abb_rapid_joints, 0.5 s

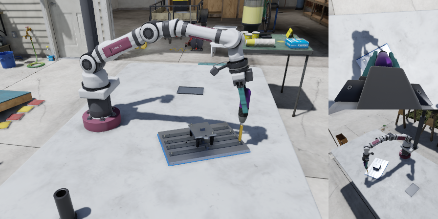R joints 9 59 41 -22 77 -22, 611 -93 933, 27 -4 -96, -15 -99 0, 34. Camera 501 -946 1355, -19 87 -46, 98 20 -3
MoveAbsJ [8.6,58.5,40.6,-22.0,77.0,-21.6], vmax, fine, tool0;
g_MoveTo 33.7;

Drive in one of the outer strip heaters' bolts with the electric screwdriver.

MoveAbsJ [8.5,58.8,41.2,-21.6,75.8,-21.1], vmax, fine, tool0;
g_MoveTo 23.6;
